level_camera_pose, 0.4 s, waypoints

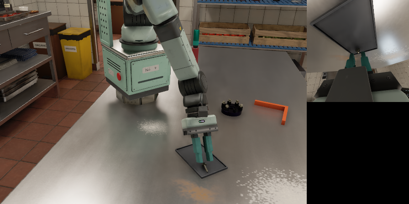R 151 520 643, 13 82 -56, 97 0 23, 21. Camera 1318, 0 46 89, 100 0 0
R538630411513582444597500523021

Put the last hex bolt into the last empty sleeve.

R538634411514582444597500524021
